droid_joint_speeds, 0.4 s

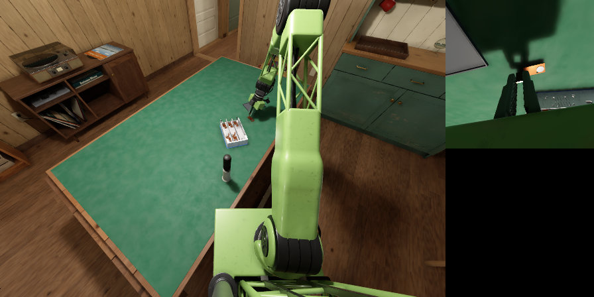R joints 4 51 102 24 36 41, 853 -1 22, -9 23 -97, -90 -43 -2, 13. Torso joints 631. Base. Head 0 54. Camera 13 195 783, 59 0 -81, 0 -100 0

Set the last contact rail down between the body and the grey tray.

[0.00, 0.01, -0.01, 0.00, 0.00, 0.00, 1.00, 0.000, 0.000, 0.000, 0.000, 0.00, 0.00]
